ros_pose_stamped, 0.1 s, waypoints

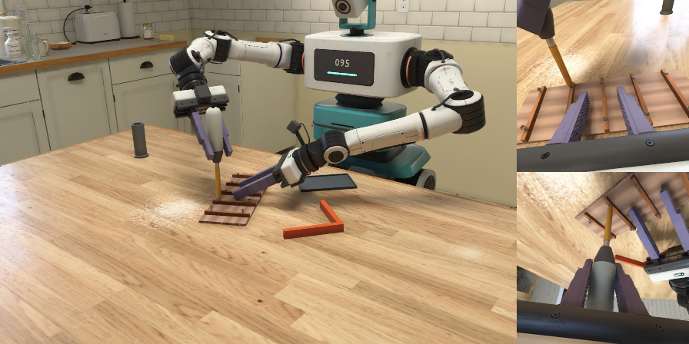R 669 -5 906, 27 66 -70, -93 38 0, 35. L 592 -12 784, 41 -78 -47, -89 -46 0, 48. Base. Camera 1455 799 1275, -71 -62 -35, -65 76 -3
right_pose: {position: {x: 0.6688, y: -0.0053, z: 0.9064}, orientation: {x: -0.513, y: 0.766, z: 0.216, w: 0.322}}
right_gripper: {position: 0.0353}
left_pose: {position: {x: 0.5919, y: -0.0117, z: 0.7835}, orientation: {x: 0.732, y: -0.446, z: 0.441, w: 0.265}}
left_gripper: {position: 0.0482}
base: {forward: 0.0000, left: 0.0000, turn_left: 0.000}

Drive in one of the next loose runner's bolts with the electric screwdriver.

right_pose: {position: {x: 0.6701, y: -0.0069, z: 0.9041}, orientation: {x: -0.514, y: 0.766, z: 0.215, w: 0.319}}
right_gripper: {position: 0.0000}
left_pose: {position: {x: 0.5897, y: -0.0099, z: 0.7704}, orientation: {x: 0.740, y: -0.453, z: 0.426, w: 0.257}}
base: {forward: 0.0004, left: 0.0000, turn_left: 0.000}
